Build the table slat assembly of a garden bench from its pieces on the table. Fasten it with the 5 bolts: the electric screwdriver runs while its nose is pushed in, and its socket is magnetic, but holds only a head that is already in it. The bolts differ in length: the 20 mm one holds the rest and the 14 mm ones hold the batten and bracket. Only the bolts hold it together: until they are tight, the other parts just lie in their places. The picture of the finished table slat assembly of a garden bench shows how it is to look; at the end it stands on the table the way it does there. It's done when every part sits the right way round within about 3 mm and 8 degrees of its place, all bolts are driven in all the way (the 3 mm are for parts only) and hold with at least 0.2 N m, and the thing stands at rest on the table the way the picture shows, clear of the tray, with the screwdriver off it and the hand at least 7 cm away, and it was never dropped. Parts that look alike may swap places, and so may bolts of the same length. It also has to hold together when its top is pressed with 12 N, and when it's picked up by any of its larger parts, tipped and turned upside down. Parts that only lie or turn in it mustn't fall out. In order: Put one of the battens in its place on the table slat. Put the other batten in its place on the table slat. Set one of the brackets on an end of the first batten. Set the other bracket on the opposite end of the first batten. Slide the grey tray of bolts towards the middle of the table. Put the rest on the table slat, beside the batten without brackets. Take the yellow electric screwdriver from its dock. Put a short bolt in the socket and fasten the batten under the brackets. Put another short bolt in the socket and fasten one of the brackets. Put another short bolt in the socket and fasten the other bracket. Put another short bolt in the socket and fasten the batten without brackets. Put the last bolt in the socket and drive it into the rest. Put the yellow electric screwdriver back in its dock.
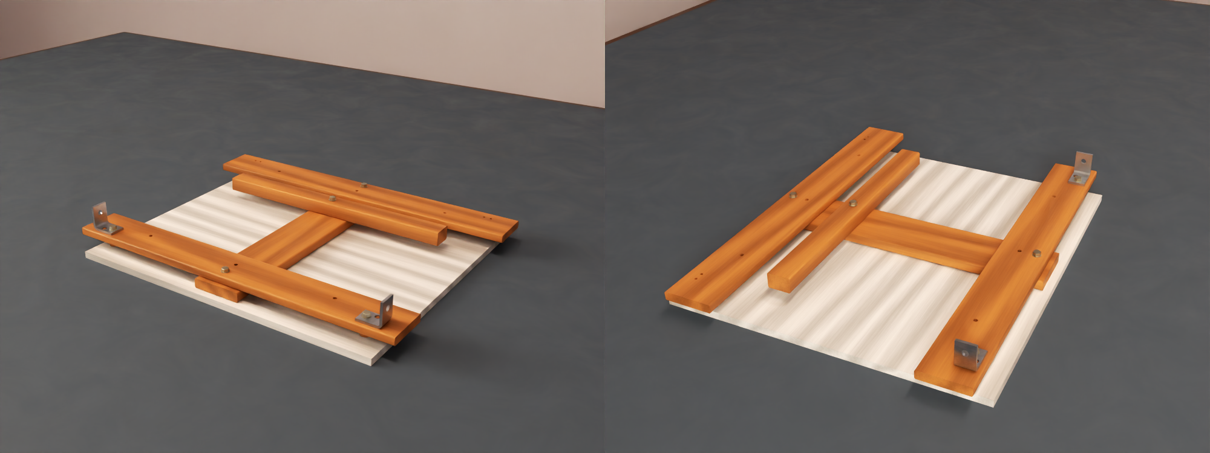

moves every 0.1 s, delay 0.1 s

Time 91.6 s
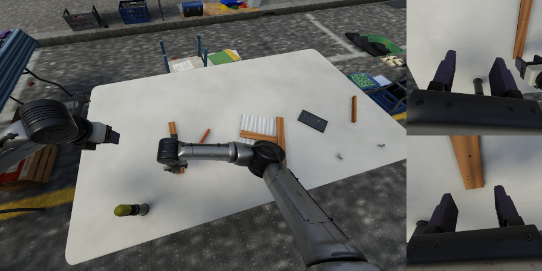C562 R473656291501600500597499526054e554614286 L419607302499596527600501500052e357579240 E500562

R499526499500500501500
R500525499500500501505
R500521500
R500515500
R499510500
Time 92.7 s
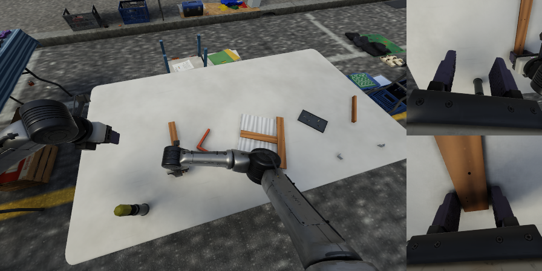C562 R472669290500600500597500526049e554620282 L419607302499596527600500500052e357579240 E500562

R500500500500500500460
R500500501501500500460
R500500500500500500490
R500500500500500500490
R500500500500500500490
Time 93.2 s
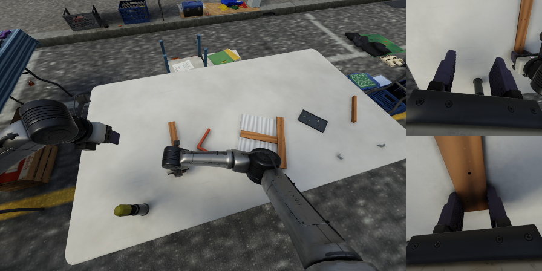C562 R472669290500600500597500526037e554620282 L419607302499596527600500500052e357579240 E500562

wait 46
R500498500
R500494500
R500488500e500492505
R501481501
R505474503
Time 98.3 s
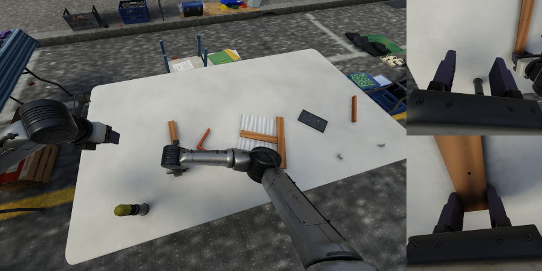C562 R473665290500600500597500526037e554617284 L419607302499596527600500500052e357579240 E500562

R512471505501501500500
R521471507502501500500
R529473510502502500500
R537476512502502500500
R543480514503503500500
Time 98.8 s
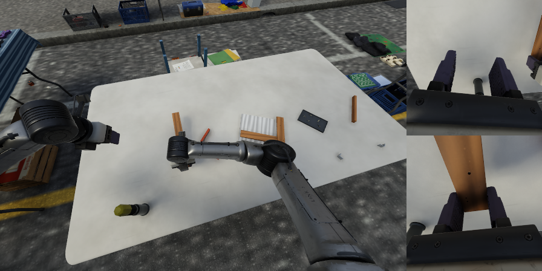C562 R484650294499600503597500523037e566611287 L419607302499596527600500500052e357579239 E500562

R546481514503503500500e543486501
R545482512503503499500
R545481511503503500500
R545482511503503500500
R545482510503503500500
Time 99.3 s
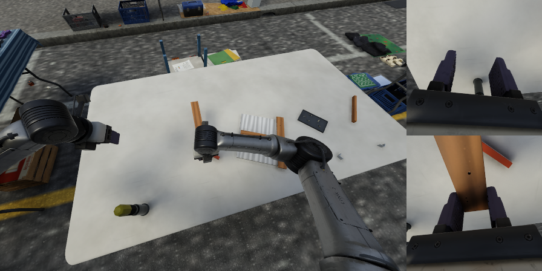C562 R506641300499600508598499518037e584606286 L419607302499596527600500500052e357579239 E500562

R545481509503503500500
R545481507503503500500
R545481506503503500500e540482485
R545481505503503500500
R546480504503503500500
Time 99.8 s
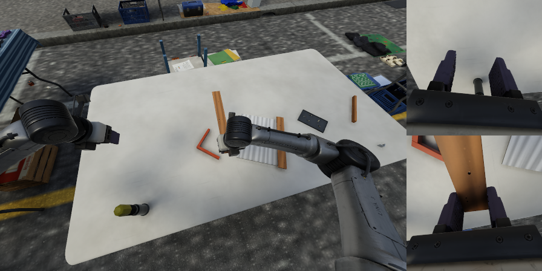C562 R531631305499599514599499513037e610596278 L419607302500596527600500500052e357579240 E500562

R546480503503503500500
R546480501503503500500
R546480500503503500500
R545480499503503500500
R545480499503503500500
